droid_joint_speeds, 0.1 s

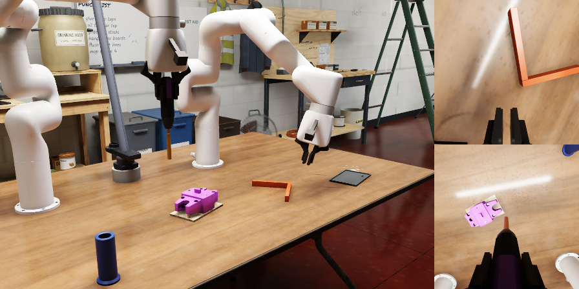R joints 34 -8 1 103 0 85 47, 415 -77 360, 0 -1 -100, -19 -98 1, 32. L joints 13 13 -28 122 19 58 -90, 500 403 109, -12 -21 -97, -88 -42 20, 8. Camera 1303 -649 472, -75 62 -24, 64 77 -2

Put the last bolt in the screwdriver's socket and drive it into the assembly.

[0.00, 0.00, 0.00, 0.00, 0.00, 0.00, 0.00, 1.00, -0.25, 0.27, -0.13, -0.22, -0.02, -0.18, -0.01, 0.90]
